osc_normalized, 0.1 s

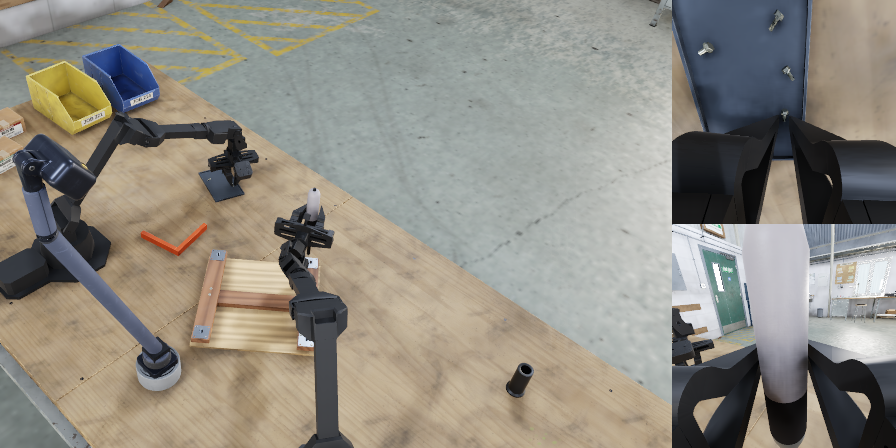R 513 -1 210, 89 45 0, 45 -89 1, 32. L 576 382 19, 0 0 -100, 92 -40 0, 9. Camera -453 -778 1339, 59 43 -69, 66 -74 10

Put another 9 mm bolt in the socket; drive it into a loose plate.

[0.000, 0.000, 0.000, 0.000, 0.000, 0.000, 0.35, 0.001, -0.001, -0.006, 0.000, 0.000, 0.000, 0.73]
